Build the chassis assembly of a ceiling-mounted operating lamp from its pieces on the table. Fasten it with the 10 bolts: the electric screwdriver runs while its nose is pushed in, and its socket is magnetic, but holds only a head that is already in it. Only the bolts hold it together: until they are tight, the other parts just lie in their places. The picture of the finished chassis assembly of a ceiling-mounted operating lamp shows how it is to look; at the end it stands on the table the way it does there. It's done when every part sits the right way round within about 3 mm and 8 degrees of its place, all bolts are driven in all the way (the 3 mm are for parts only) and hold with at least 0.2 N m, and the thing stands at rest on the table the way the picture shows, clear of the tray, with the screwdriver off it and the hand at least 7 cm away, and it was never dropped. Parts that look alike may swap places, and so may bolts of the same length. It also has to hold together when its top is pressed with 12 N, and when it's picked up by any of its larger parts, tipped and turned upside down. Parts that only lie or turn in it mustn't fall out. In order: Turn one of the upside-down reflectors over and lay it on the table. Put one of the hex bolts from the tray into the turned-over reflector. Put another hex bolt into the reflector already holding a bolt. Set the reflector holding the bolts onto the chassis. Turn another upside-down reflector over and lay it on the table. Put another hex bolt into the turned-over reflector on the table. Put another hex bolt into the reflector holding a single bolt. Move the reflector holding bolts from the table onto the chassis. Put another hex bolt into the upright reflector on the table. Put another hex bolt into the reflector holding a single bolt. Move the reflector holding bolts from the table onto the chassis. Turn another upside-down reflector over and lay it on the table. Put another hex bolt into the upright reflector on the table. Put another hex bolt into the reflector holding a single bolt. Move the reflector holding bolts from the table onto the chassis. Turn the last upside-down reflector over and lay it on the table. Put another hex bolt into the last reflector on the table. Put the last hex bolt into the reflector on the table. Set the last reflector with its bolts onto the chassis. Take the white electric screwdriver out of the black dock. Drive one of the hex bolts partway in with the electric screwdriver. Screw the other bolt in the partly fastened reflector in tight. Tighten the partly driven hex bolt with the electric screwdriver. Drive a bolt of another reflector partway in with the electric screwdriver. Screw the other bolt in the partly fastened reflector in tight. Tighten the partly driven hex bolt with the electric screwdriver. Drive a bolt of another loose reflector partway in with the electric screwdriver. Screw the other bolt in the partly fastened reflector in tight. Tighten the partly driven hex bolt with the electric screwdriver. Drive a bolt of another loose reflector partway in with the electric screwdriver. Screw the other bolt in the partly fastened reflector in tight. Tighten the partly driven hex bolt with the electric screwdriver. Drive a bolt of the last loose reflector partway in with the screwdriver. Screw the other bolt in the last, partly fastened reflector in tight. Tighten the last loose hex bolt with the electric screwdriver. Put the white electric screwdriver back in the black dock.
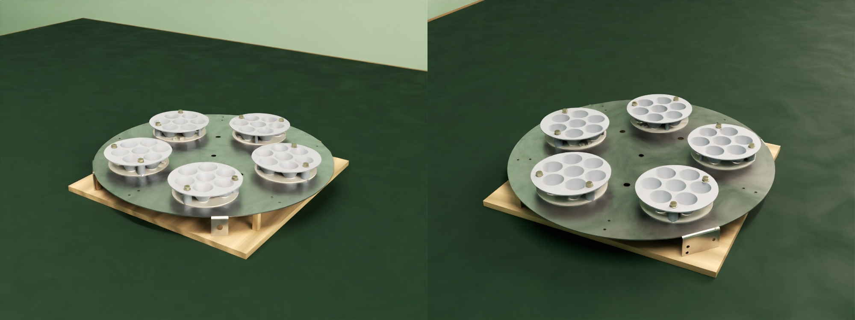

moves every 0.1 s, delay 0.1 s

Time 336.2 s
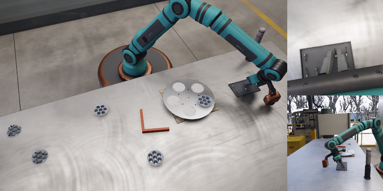C551 R649756483482588545592500538012

hold
hold
R499499501500500499488
hold
hold
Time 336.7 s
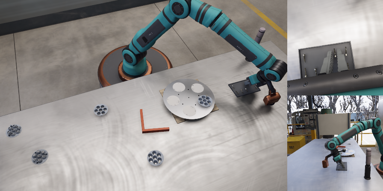C551 R649757483482588545593499538006

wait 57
R499493500
R498485499499500500500
R492475494498499499500
R484470488495497498500
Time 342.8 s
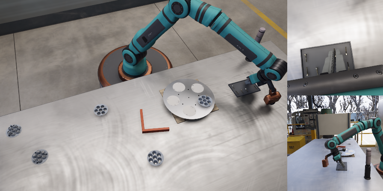C551 R648753482482588544592499538006

R471474477492495496500
R460481469489493495500
R453487463487492493500
R451489461486492493500
